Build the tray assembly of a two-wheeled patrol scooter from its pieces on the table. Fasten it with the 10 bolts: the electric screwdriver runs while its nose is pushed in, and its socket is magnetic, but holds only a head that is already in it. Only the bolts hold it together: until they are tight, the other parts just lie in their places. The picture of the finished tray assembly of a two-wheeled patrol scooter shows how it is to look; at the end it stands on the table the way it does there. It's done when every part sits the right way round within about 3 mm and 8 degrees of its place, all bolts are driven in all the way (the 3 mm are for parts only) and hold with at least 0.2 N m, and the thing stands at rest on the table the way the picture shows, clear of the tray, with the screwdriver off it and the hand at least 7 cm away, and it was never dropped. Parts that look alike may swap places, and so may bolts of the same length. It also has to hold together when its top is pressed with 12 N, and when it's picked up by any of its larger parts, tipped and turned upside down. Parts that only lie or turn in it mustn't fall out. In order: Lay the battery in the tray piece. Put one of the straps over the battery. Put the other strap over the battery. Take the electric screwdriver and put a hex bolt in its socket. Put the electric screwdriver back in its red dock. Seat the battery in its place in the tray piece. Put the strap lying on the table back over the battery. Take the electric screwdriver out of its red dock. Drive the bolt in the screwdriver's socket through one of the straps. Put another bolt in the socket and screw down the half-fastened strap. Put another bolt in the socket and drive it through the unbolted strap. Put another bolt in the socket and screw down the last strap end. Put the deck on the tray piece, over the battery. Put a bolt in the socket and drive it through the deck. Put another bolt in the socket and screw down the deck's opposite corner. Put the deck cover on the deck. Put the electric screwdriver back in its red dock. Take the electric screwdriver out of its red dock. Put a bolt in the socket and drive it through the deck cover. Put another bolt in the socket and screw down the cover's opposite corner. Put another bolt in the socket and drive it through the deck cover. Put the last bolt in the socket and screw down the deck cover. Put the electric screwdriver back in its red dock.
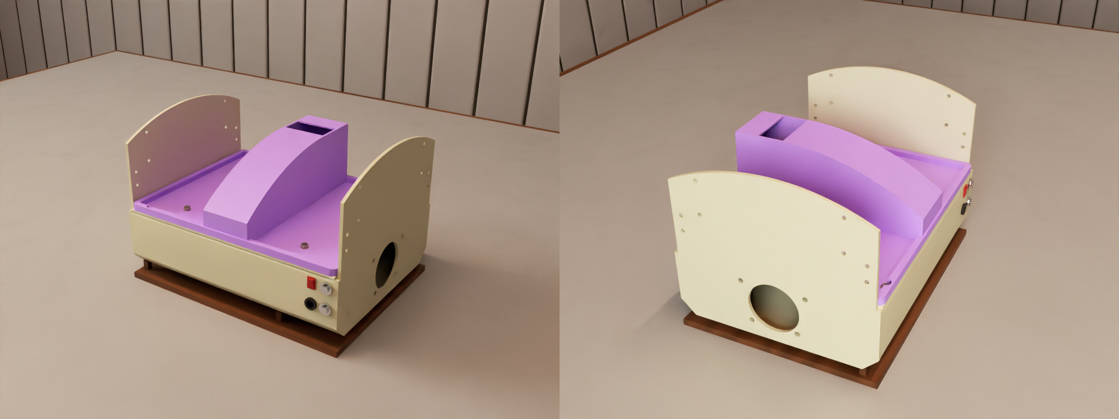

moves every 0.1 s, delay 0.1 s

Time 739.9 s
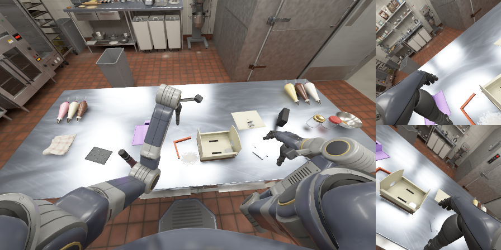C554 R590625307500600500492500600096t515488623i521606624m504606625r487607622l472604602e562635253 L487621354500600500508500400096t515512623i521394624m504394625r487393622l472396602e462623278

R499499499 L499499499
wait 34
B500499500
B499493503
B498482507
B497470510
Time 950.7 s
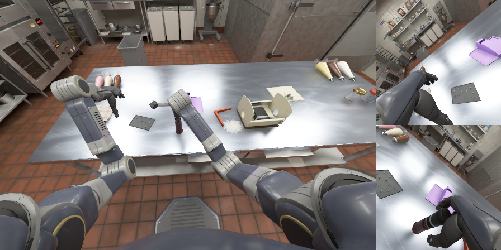C554 R487634359499600500493500600064t515507625i524586625m506586625r490540566l479539559e539623286 L418610356500600510507510401096t515512623i521394624m504394625r487393622l472396602e439621282

R500514500
R501511499
R501508498
hold
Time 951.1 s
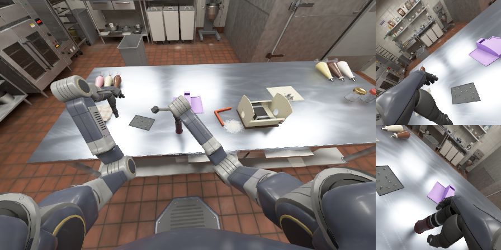C554 R487639359499600500493500600064t515507625i524586625m506586625r490540566l479539559e540624284 L418610356500600510507510401096t515512623i521394624m504394625r487393622l472396602e439621282

hold
R501501499
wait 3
Rt500503500i500497500m500497500
Rt500510500i500490500m500495500
Ri500495500m500495500
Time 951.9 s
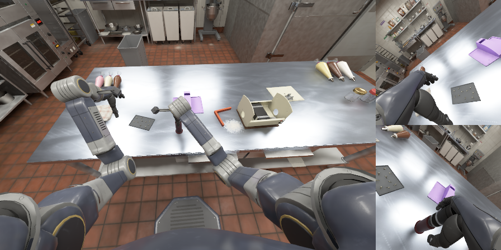C554 R487639359499600500493500600057t515511625i524583625m506584625r490540566l479539559e540624284 L418610356500600510507510401096t515512623i521394624m504394625r487393622l472396602e439621282

Rt500504500i500495500m500495500
Rt500502500i500497500m500495500
Rt500502500i500498500m500498500
Rt501514498i500493499m500494498r500501498l500500498
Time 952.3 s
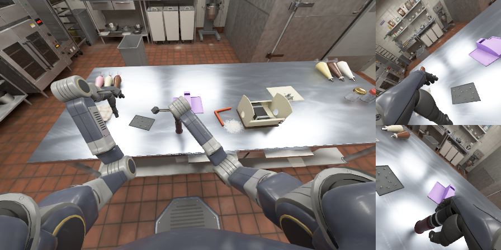C554 R487639359499600500493500600046t515516625i524577625m506578626r490540566l479539559e540624284 L418610356500600510507510401096t515512623i521394624m504394625r487393622l472396602e439621282

Rt502525494i499487498m500489497r500500497
Rt502522494i499488498m500489497r500500497l501500497
Rt502521493i499486497m500489497r500500497
Rt502524491i498484496m500488496r500500497l501500498
Rt502526490i498482496m500486496r500500497l500500498
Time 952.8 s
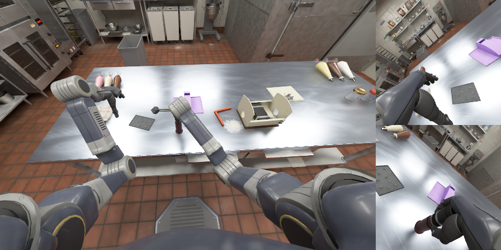C554 R487639359499600500493500600028t516529623i524572625m506572624r490540562l480539556e540624284 L418610356500600510507510401096t515512623i521394624m504394625r487393622l472396602e439621282

Rt502527490i498482496m499486496r500500497l500500498
Rl500500498
Rr500501498l500501498
Ri498482495r500501498l500501498
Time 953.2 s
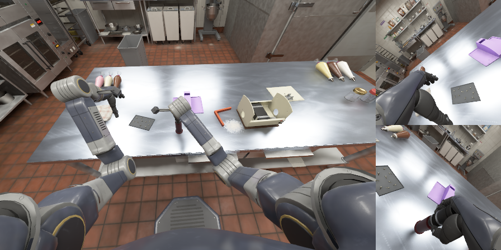C554 R487639359499600500493500600027t516529623i524571625m505571624r490541558l479540553e540624284 L418610356500600510507510401096t515512623i521394624m504394625r487393622l472396602e439621282

hold
Rr500501499l500501499
hold
Rr499501499l500501499
R501498498r499501499
R502493498
R502484499r500501499
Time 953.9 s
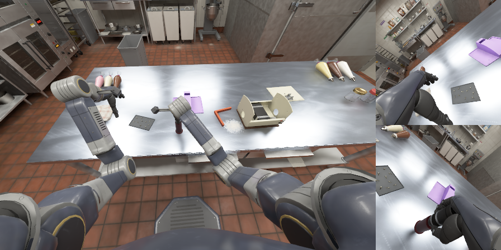C554 R487639359499600500493500600027t516529623i524571625m505571624r490542556l478542551e540624284 L418610356500600509507509401096t515512623i521394624m504394625r487393622l472396602e439621282

R501475499
R500467500r500501500
R500462501
R503460501e495483520
